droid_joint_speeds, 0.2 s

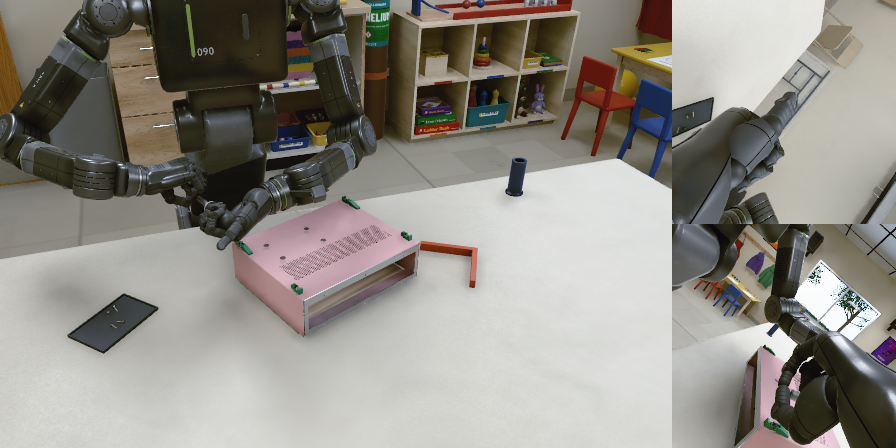R joints 14 45 -29 109 113 -74 -80, 282 -108 198, -11 54 -84, -24 80 55, 0, tips 19 39 106, 20 51 108, 6 45 63, -10 43 56, -22 42 51. L joints 27 9 -40 84 93 -36 94, 485 -132 289, 8 -85 52, -41 45 80, 0, tips 66 -95 80, 22 -42 78, 5 -35 71, -11 -33 69, -29 -46 76. Torso joints 394. Base. Camera 1390 -193 792, -81 27 -52, 32 95 0

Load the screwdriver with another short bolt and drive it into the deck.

[0.02, -0.01, -0.01, -0.04, 0.00, -0.02, -0.01, 1.00, 0.000, 0.000, 0.000, 0.000, 0.000, 0.000, 0.000, 0.000, 0.000, 0.000, 0.000, 0.000, 0.000, 0.000, 0.000, 0.00, 0.00, 0.00, 0.00, 0.00, 0.00, 0.00, 1.00, 0.000, 0.000, 0.000, 0.000, 0.000, 0.000, 0.000, 0.000, 0.000, 0.000, 0.000, 0.000, 0.000, 0.000, 0.000, 0.000, 0.000, 0.000, 0.00]
